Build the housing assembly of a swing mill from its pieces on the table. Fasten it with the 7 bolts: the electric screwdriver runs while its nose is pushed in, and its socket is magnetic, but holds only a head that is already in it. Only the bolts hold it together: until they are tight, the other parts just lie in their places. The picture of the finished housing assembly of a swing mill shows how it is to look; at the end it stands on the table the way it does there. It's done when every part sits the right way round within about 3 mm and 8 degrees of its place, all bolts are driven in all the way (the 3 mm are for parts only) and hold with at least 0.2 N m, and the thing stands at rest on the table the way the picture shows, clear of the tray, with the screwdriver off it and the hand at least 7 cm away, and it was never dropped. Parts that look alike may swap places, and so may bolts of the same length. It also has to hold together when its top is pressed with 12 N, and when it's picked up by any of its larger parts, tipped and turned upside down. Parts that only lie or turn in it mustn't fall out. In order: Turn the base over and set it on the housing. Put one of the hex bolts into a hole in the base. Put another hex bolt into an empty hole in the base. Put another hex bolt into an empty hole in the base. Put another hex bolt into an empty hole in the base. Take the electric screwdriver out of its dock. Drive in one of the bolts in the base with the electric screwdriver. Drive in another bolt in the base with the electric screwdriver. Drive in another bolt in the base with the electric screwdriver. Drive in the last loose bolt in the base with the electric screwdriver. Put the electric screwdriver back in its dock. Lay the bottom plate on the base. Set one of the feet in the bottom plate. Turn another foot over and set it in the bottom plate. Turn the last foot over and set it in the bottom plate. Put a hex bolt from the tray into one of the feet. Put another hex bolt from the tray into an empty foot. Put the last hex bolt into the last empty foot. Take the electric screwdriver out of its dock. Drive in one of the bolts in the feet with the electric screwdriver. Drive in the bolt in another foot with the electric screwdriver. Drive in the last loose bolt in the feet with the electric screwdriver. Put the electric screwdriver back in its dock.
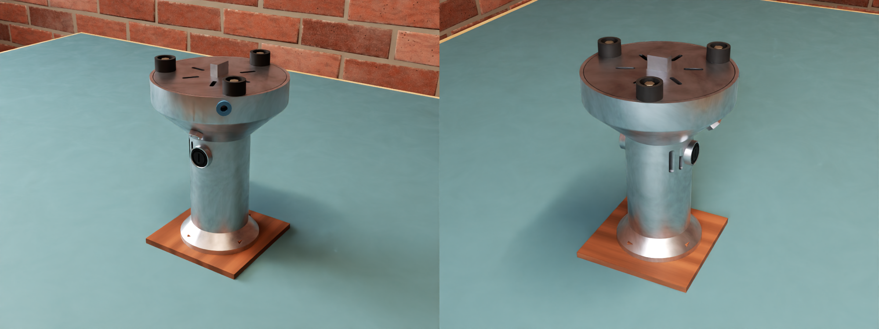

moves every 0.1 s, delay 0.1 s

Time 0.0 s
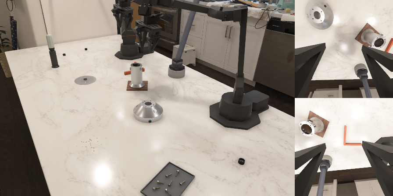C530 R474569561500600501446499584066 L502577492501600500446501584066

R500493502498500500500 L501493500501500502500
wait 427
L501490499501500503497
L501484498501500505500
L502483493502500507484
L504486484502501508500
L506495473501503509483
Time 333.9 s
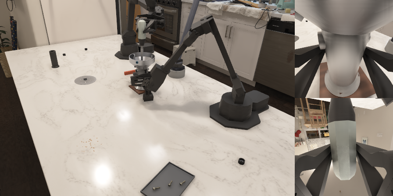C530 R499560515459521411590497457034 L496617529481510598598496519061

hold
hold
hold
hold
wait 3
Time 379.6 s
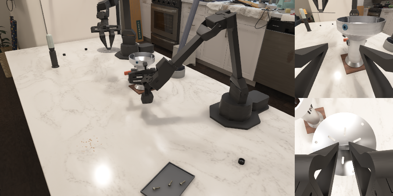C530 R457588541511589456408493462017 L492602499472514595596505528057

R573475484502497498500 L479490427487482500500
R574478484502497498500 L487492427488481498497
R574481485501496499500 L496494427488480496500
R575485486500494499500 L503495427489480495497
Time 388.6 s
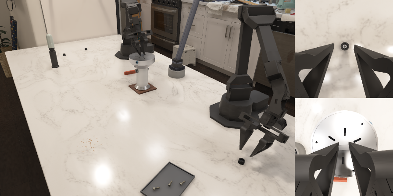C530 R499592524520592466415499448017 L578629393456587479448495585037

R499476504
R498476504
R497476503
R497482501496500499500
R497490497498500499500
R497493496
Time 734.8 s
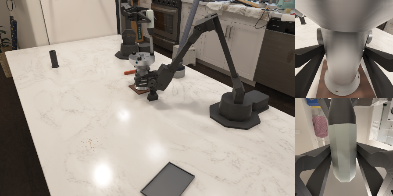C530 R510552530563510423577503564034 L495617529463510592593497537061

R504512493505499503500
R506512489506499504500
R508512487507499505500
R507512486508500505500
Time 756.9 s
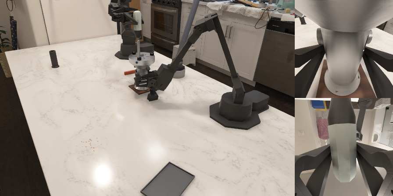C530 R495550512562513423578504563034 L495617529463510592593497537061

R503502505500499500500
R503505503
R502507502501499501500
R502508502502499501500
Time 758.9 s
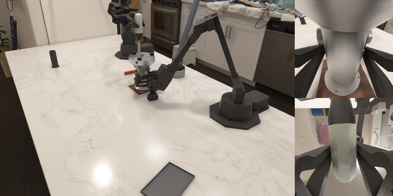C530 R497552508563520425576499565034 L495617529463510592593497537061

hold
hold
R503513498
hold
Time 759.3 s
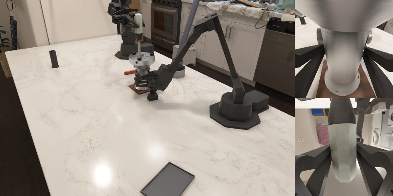C530 R497552508563520425576499565034 L495617529463510592593497537061

hold
hold
hold
hold
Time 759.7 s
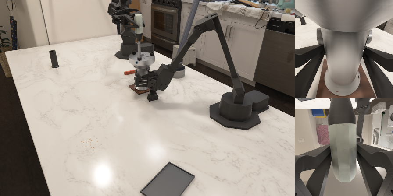C530 R497552508563520425576499565034 L495617529463510592593497537061

hold
hold
hold
hold
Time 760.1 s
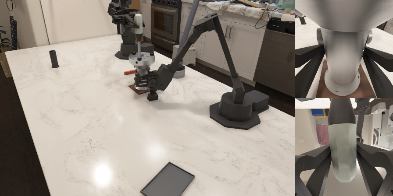C530 R497552508563520425576499565034 L495617529463510592593497537061

hold
hold
hold
hold
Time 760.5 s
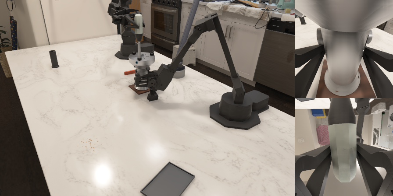C530 R497553508563520425576499565034 L495617529463510592593497537061

hold
hold
hold
hold
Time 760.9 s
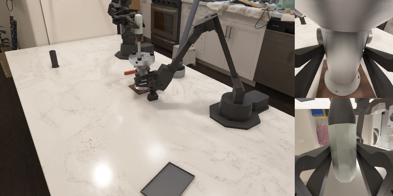C530 R497553508563521426576499565034 L495617529463510592593497537061

hold
hold
hold
R501510499
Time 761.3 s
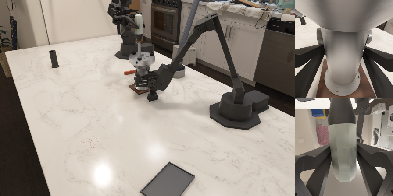C530 R497553508563521426576499565034 L495617529463510592593497537061

R500509501502500501500
R499509501
hold
R499510501502500501500
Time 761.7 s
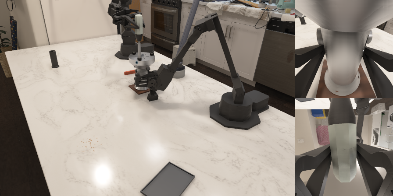C530 R497553508564521426576500565034 L495617529463510592593497537061

hold
hold
hold
hold
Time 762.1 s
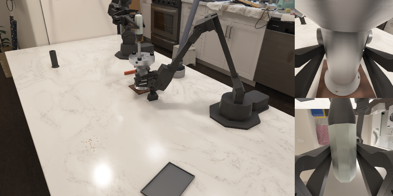C530 R497553508564521426576500565034 L495617529463510592593497537061

hold
hold
hold
hold
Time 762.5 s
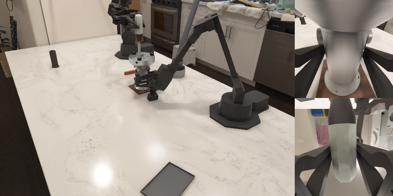C530 R497553508564520426576500565034 L495617529463510592593497537061

hold
hold
hold
R499511500
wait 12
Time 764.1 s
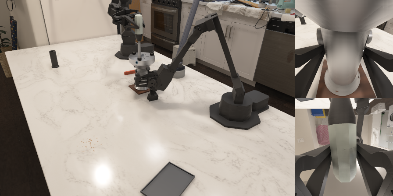C530 R497553508564520426576500565034 L495617529463510592593497537061

hold
hold
hold
hold
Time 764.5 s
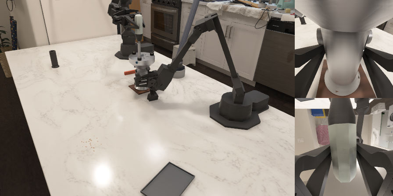C530 R497553508564520426576500565034 L495617529463510592593497537061

hold
hold
hold
hold
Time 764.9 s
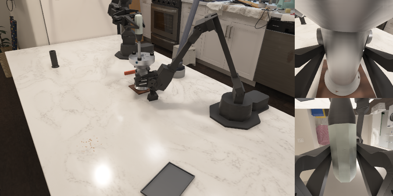C530 R497553508564520426576500565034 L495617529463510592593497537061

hold
hold
hold
hold
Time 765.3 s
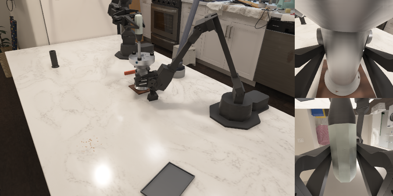C530 R497553508564520426576500565034 L495617529463510592593497537061

hold
hold
hold
hold
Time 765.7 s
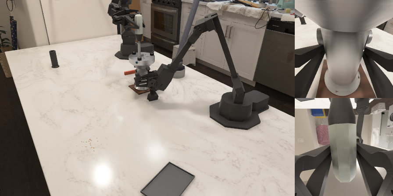C530 R497553508564520426576500565034 L495617529463510592593497537061

hold
hold
hold
hold
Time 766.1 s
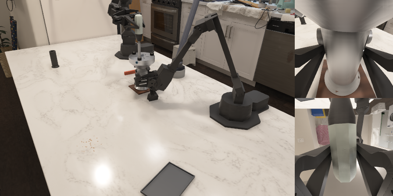C530 R497553508564520426576500565034 L495617529463510592593497537061

hold
hold
hold
hold
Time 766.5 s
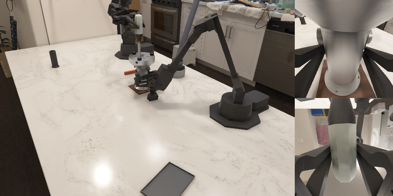C530 R497553508564520426576500565034 L495617529463510592593497537061

hold
hold
R499509500502500501500
R500491503499500500500 L501502500
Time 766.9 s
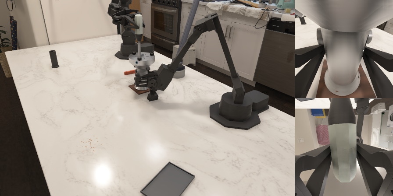C530 R497553508564520426576500565034 L495617529463510592593497537061

R500470507495500499500 L501499500500500500500
R500463507494500499500
R501462507 L501498500
R501463507
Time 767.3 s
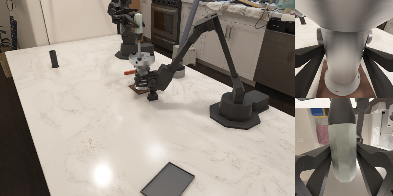C530 R497552508564520426576500565034 L495617529463510592593497537061

R501464507
R501467507
R501467507
R500460509493500499500
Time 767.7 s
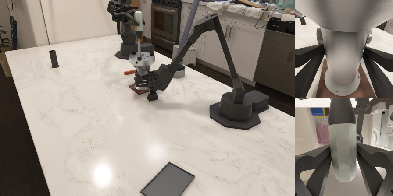C530 R497549508564520425576500565034 L495617529463510592593497537061

R498451513492500499500
R490449518492502500500
R480450525493503500500
R467451534493505501500
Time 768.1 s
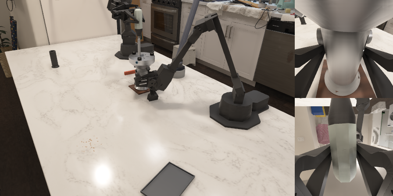C530 R496547509563520425576500564034 L495617529463510592593497537061

R457454542494506501500
R448462548495506502500 L500494500500500501500
R443469550495507502500 L499490500501500502514
R440474552495507502500 L498489501
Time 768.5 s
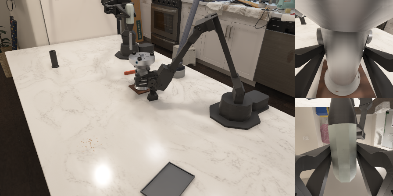C530 R485542516559521422579501561034 L495617529463510592593497537061

R441478552496508502500 L499488500
R442480552496508502500 L500485497501500503500
R443482550496509502500 L503482492501500504500
R443483549496509502500 L508479481
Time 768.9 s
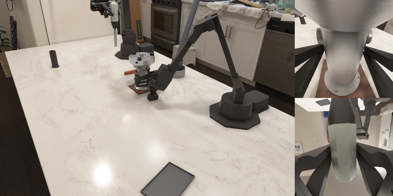C530 R463543529551524418585502553034 L495618528464511593593496537066

R443484549496510502500 L512476471
R444486548496510502500 L515472463
R445487547496510502500 L516469459501500504500
R445488546497510502500 L515462461
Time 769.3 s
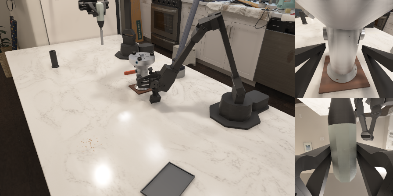C530 R446545540544525414589503546034 L498616522464510593593497537066

R443489545497511501500 L512456465500501504496
R441494543497511500500 L503451468499503501500
R438501541498511499500 L495449468497505495497
R438501540498510500500 L488451461492506487500
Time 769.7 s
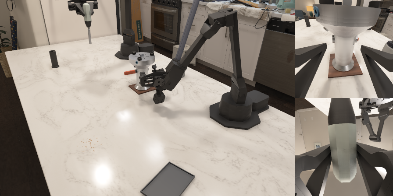C530 R427548552534527410593502536034 L502607511465511593593495536062

R437501539498510500500 L486456453487505480500
R437500539497509500500 L489464445482501475500
R437496539496509501500 L494470441478496472495
R438495540496508501500 L501475439475491471500
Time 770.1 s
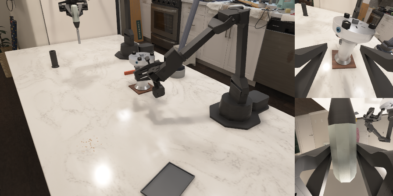C530 R405552566523527407597501524034 L498597496476531592590472533056

R438497540496507502500 L507478440473487471500
R440499540495506502500 L513481442472483472500
R441502540495506503500 L518483445472479473496
R442503539495505503500 L522484448472476475500
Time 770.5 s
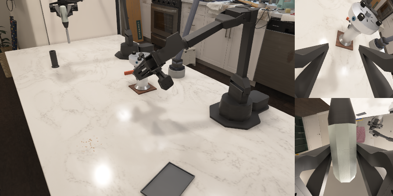C530 R388555576517526405598501518034 L500595481482558579572453551055

R442504539495504504500 L524484451472474476500
R442504538495504504500 L526484455472473479500
R443505538495505504500 L527485458472472480500
R449506535496506503500 L529487461471471482500
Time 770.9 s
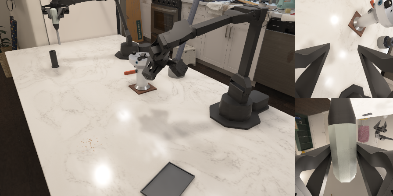C530 R370560588512524404599502513034 L507594465487583554538454580051

R457506531497506502500 L531490463471470483500
R470502522 L533490464471469486500
R482498514497503502500 L536491465472469488500
L539493466476472491500
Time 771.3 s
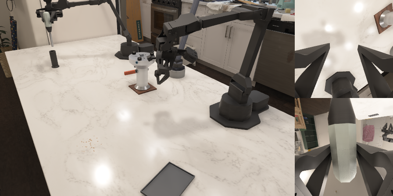C530 R356567598506523403600502507034 L516594453495597523499477597051

R497489502 L540494469482476493500
L533495475488483496500
R499486500 L524496483
L514496490497495500500
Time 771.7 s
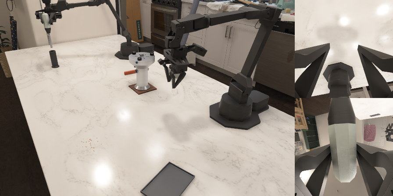C530 R354568600506523403600501506034 L528595443504600501469501595051

hold
hold
L503494499
hold
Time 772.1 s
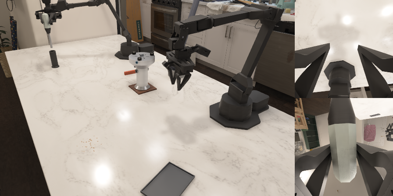C530 R353568599506523403600501506034 L530595441505600500466502594051

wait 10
R500488500
R500493500498500502500
R500503500499501501500
R499515500
R499529500
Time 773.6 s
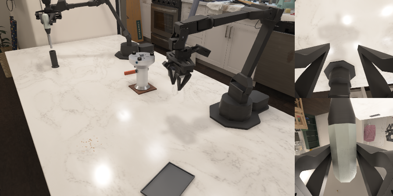C530 R353571600505523403600502506034 L530595441505600500466502594051

R498542499
R498547498499501501500
R499545498499500501500
R500535497
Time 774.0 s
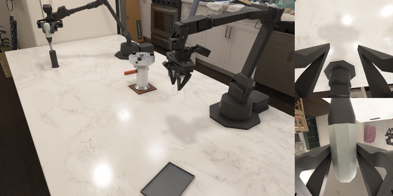C530 R353585600505524403600502506034 L530595441505600500466502594051

R500521497499500501500
R500508497
hold
hold
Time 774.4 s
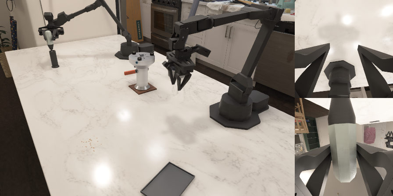C530 R353595599506524403600501506034 L530595441505600500466502594051

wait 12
R500489498
R501486499498501504500
hold
R500488499
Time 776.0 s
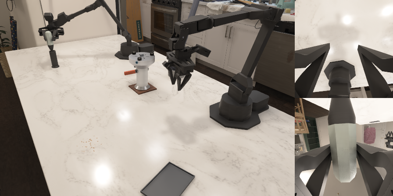C530 R353595599506525403600501506034 L530595441505600500466502594051

R500489499498502504500
R500490499498503503500
R499491499499503503500
R499490499499503503500
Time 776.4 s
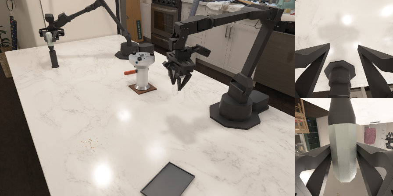C530 R353597600504525403600502505034 L530595441505600500466502594051

R499489499
R499489499498503504500
R499488499
R499486499498502504500
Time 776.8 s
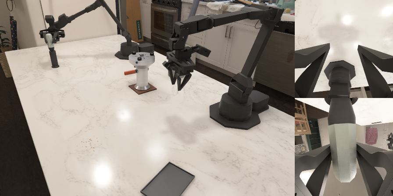C530 R353599599503525403600501503034 L530595441505600500466502594051

hold
hold
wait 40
R498484499499501505522
hold
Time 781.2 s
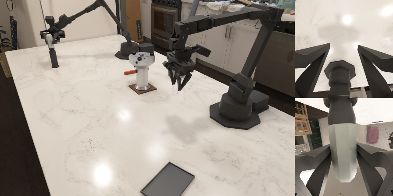C530 R353600600502525403600500502034 L530595441506600500466502594051

R498483499499500504500
R499479502
R499473505499500505500
R499469515
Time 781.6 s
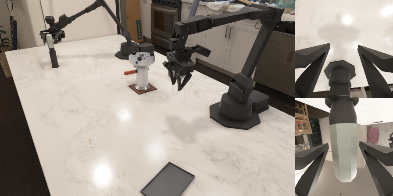C530 R353599600502525403600500502056 L531595441506600500466502594051

R498465526
R498462534
R498461538500500507500
R499464532
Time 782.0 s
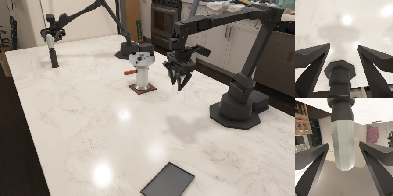C530 R352597605502525403600499502056 L531595441506600500466502594051

R499468524
R500471514
hold
hold
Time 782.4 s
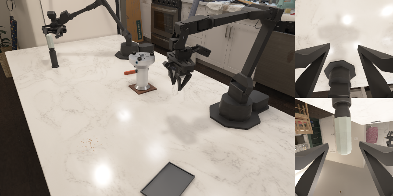C530 R352594614502525403600500502056 L531595441506600500466502594051

hold
hold
hold
hold
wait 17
